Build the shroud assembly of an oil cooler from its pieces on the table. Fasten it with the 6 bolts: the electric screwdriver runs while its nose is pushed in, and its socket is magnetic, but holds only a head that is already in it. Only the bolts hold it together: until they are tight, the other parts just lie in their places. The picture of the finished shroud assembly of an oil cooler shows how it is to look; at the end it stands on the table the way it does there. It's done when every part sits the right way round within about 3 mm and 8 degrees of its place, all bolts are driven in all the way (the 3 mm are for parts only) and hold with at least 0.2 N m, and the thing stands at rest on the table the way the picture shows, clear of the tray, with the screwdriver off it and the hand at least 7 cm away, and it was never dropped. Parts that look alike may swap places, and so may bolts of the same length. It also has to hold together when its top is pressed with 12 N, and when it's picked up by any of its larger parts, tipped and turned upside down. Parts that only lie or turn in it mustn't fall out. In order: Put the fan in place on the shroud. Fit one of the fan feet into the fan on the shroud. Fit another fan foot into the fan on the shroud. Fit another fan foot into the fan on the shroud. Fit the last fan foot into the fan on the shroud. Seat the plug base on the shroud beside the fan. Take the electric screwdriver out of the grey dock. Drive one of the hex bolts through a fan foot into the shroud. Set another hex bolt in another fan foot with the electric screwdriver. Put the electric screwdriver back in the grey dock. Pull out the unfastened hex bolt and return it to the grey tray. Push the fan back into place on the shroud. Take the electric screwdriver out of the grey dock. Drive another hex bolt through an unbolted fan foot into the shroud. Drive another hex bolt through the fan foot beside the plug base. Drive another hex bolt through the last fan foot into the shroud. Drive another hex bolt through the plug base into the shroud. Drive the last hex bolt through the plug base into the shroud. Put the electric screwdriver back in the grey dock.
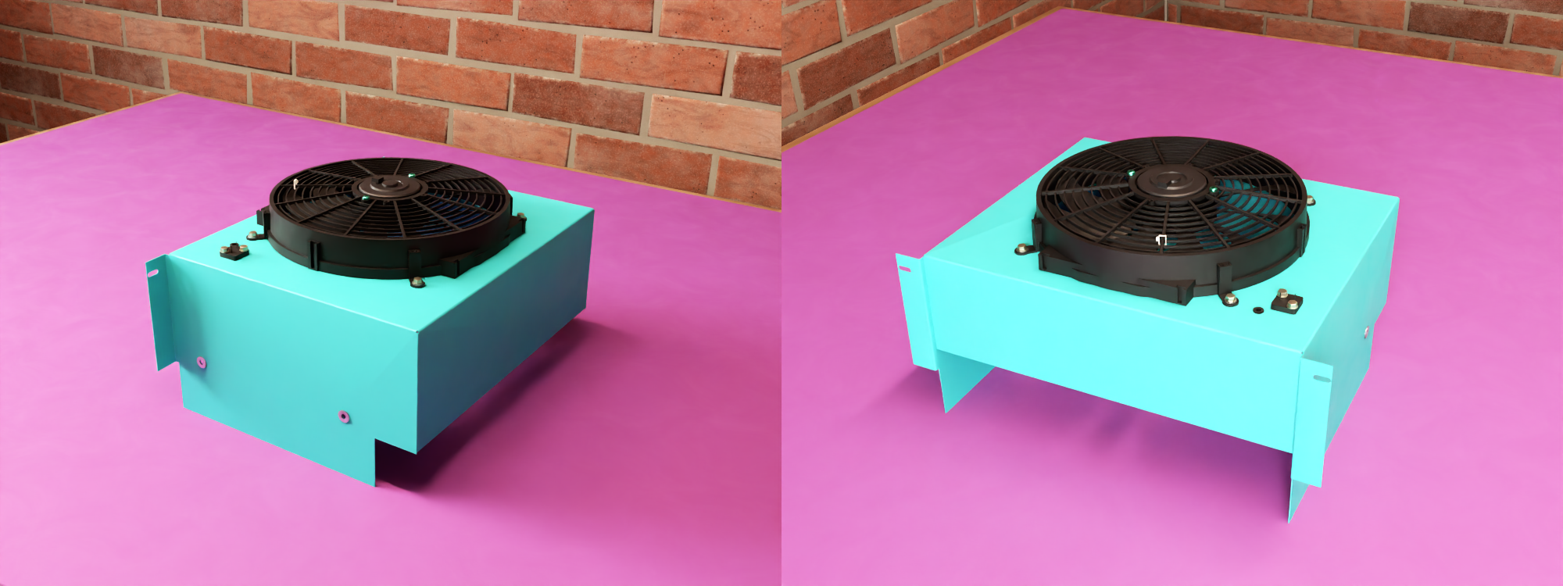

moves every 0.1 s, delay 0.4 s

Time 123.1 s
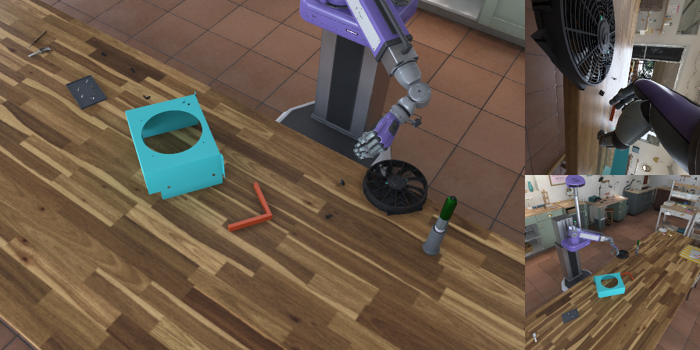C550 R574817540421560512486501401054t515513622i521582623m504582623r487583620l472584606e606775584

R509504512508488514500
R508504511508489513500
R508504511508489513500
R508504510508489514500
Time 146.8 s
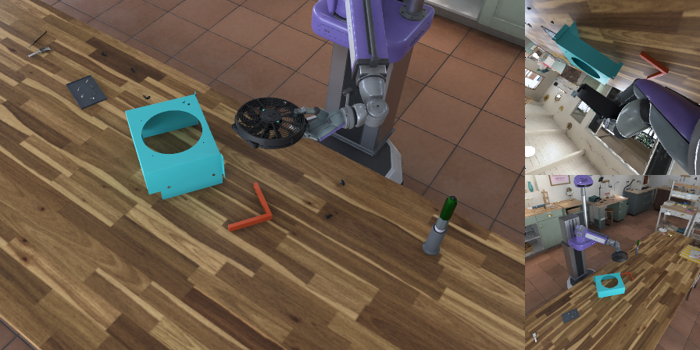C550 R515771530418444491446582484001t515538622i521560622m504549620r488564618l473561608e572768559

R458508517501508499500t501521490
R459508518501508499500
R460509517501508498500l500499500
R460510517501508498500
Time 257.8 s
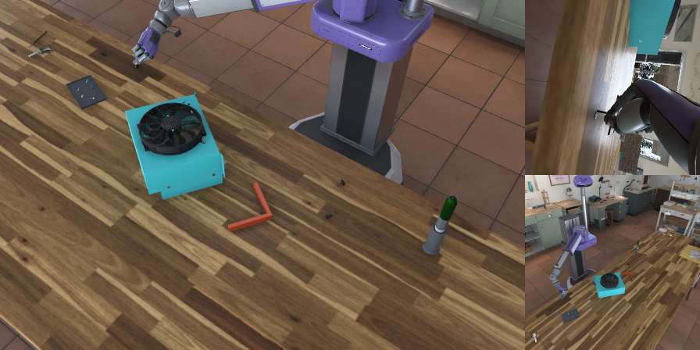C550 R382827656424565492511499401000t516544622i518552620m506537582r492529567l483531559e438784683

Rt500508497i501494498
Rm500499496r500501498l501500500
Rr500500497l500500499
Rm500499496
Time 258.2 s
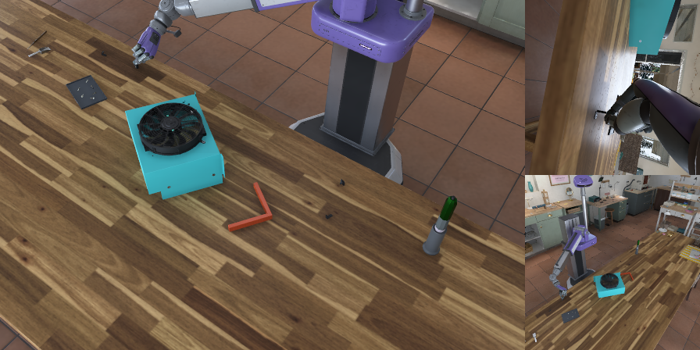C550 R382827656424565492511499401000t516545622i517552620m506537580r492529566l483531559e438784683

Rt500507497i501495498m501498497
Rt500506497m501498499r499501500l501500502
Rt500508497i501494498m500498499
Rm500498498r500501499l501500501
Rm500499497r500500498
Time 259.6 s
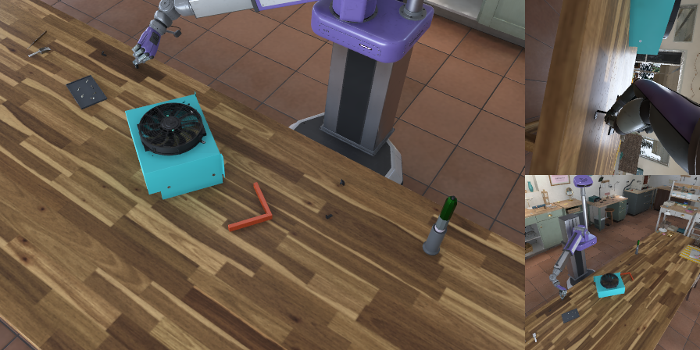C550 R382827656424565492511499401000t516545622i517552620m506534575r492529565l483531558e438784683

Rt500507497i501495498m500499497
Rt500506498m500499499r500501500l501500502
Rt501508497i501494498
Rm501499499r500500499l501500501
Rm501499498r500500498
Rl500500499
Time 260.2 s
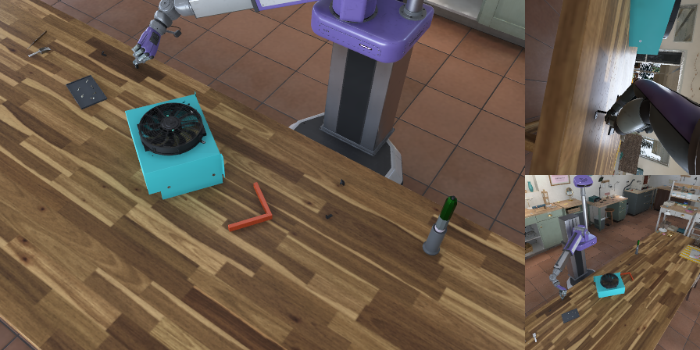C550 R382827656424565492511499401000t516545621i517552620m506534573r492529565l483531557e438784683

Rt500508497
Rt500507497i501495498m500499499l501500501
Rm500499500
Rt500509496i501494498
Rm500499498r499500499
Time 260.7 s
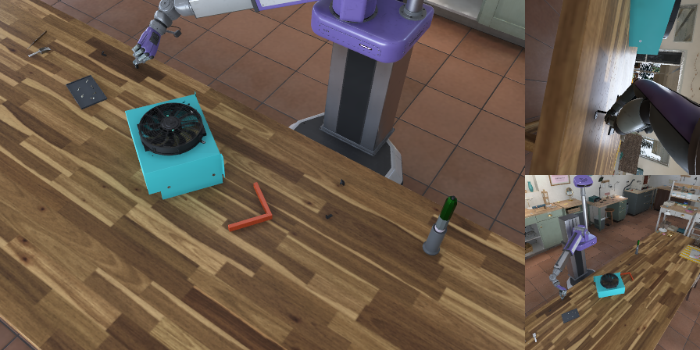C550 R382827656424565492511499401000t516545622i517552620m507533573r492529565l483531557e438784683

Rl500501500
Rr499500498
Rt501507497i501495498
Rm501500500r500500499l501500502
Rt501508497i501494498r499500500
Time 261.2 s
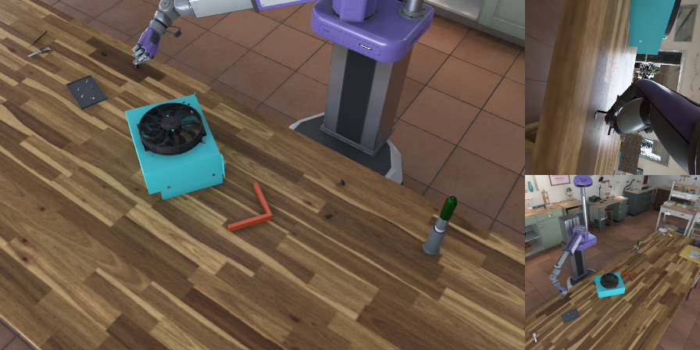C550 R382827656424565492511500401000t515545621i517552620m506533573r492529565l483531557e438784683

Rm501499499r500500499l501500501
Rm500499498
Rl501500500
Rt500508497
Rt500507497i500495498l501500501
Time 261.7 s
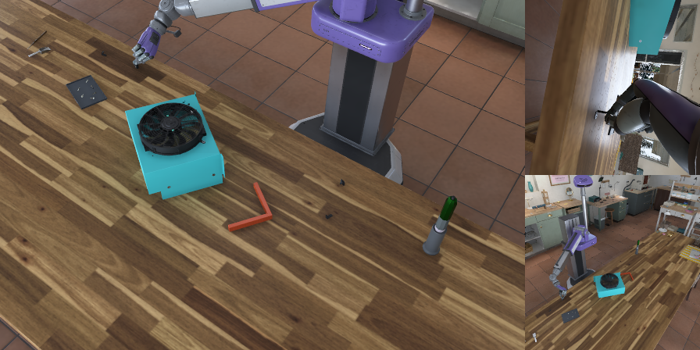C550 R382827656424565492511499401000t516545621i518552620m507534573r492529565l483531558e438784683

Rm501499500r499500500l501500502
Rt500509497i501494498
Rm500499499r500500499l501500501
Rm500499498r500500498l501500500
Rt501507497i501496499
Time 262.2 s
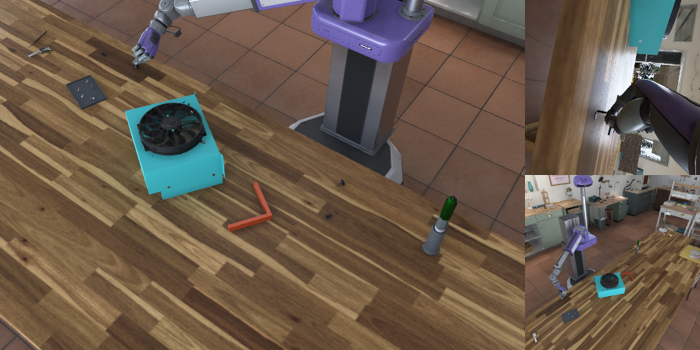C550 R382827656424565492511500401000t516545622i517552620m506533573r492529565l483531558e438784683

Rt500504498i500498499m501500502r500500501l501500503
Rm500500505r500500504l501501505
Rt500505498m500501503r500500503l500500503
Rt500502499i500501500m500501503r499500503l500500502
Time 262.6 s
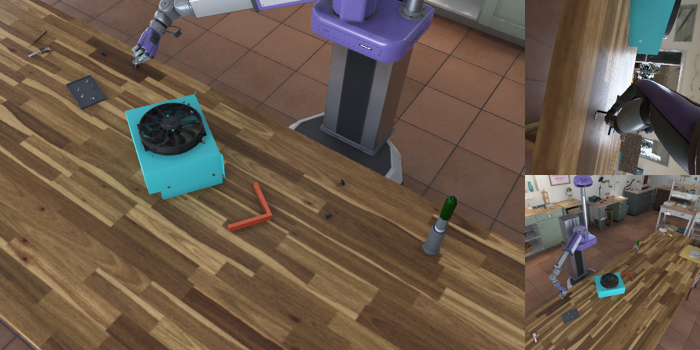C550 R382827656424565492511500401000t515545622i517552620m506533573r492529565l483531558e438784683

Rt499495499i499505501m500500507r499500503l500500502
Rt500491500i499508502m500501507l500502508
Rt499491500m500501506r500501503
Ri499505501r500501503l500501506
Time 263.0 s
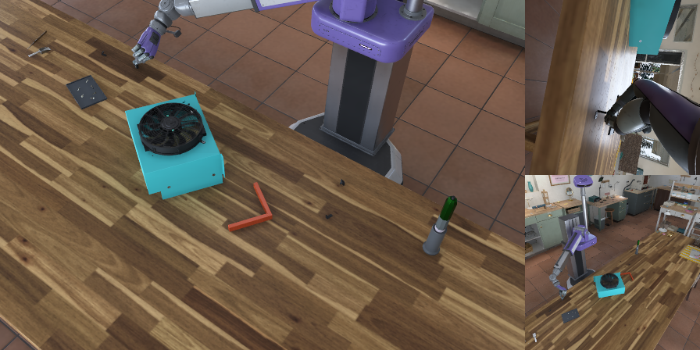C550 R382827656424565492511500401000t516544622i517553620m506534575r492529569l482531561e438784683

Rm500502506r500501503l500501504
Ri500501500r500501503l500501502
Ri500499500l500501502
hold
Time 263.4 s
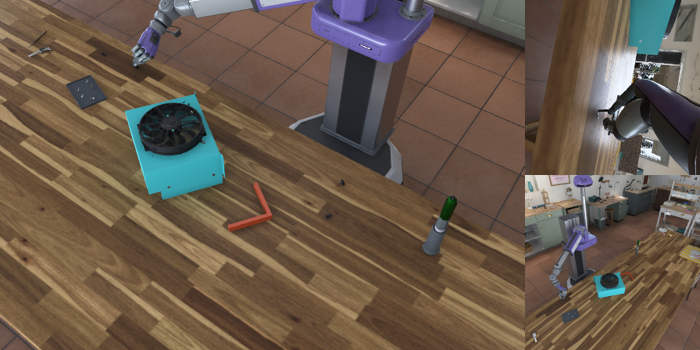C550 R382827656424565492511500401000t515535622i516561622m506535581r492530575l482532568e438784683

hold
hold
hold
hold
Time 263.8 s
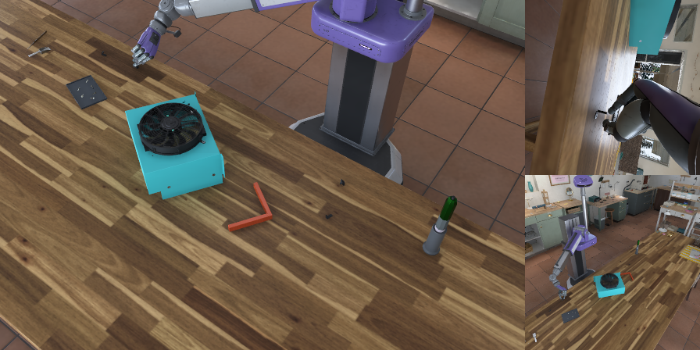C550 R382827656424565492511500401000t515534622i516561622m506536587r492531578l481533570e438784683

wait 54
R501499500500499500500
R501498500500496500500
R501496501500492500500
R502495501500488500500
R502495501500485500500
R502496501500483500500
R501497502500483499500
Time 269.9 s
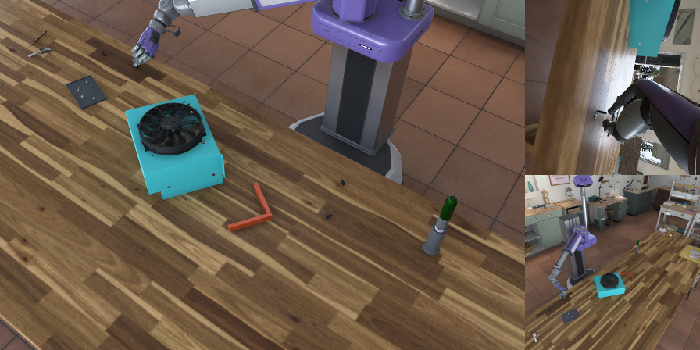C550 R382826656425565487516500401000t515534622i516561622m506536587r492531578l481533570e437784684

R500499501500486499500
R500500501500490499500
R501500500500495500500
hold
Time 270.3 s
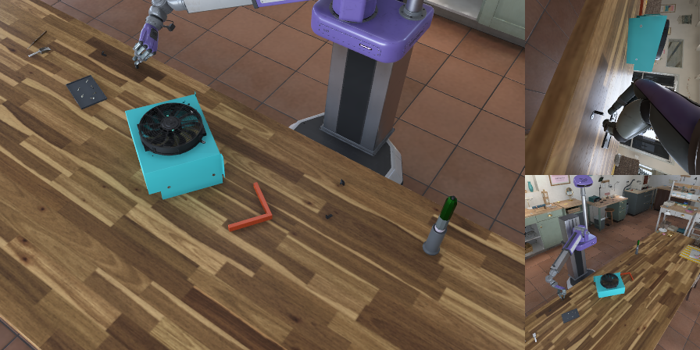C550 R383825656430565471538500408000t515534622i516561622m506536587r492531578l481533570e429783690

hold
hold
hold
hold
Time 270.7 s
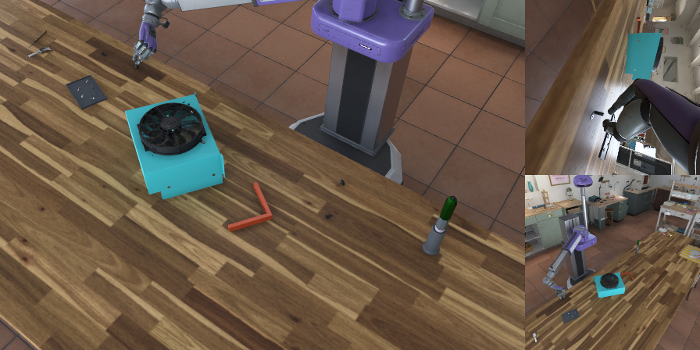C550 R383825656433565465546499411000t515534622i516561622m506536587r492531578l481533570e426783692

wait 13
R500501500
R500505500
R500508500
R501507500
R501504500
hold
R500500499
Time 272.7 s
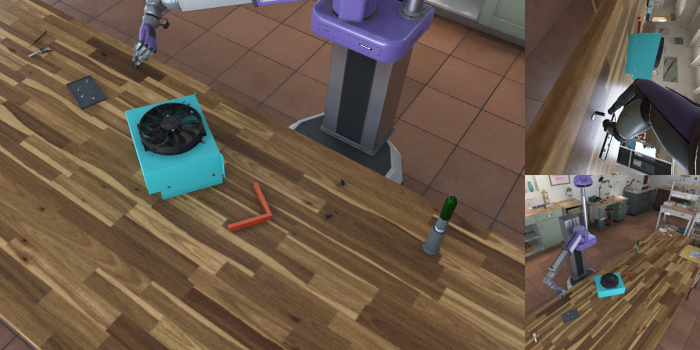C550 R383827656433565465546499411000t515534622i516561622m506536587r492531578l481533570e426785692

hold
hold
hold
hold
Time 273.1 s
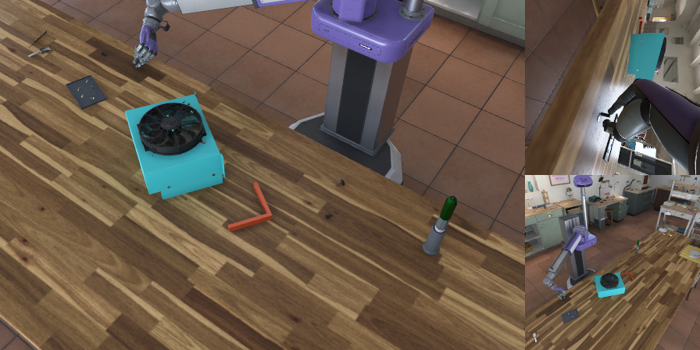C550 R383829657433565465546499411000t515534622i516561622m506536587r492531578l481533570e426786692

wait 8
Rt500503500i500496499
Rt500504500i501495499
Rt500504500
Rt500504500
Rt500504500i500496499
Rt500504500
Rt500501499i500499499
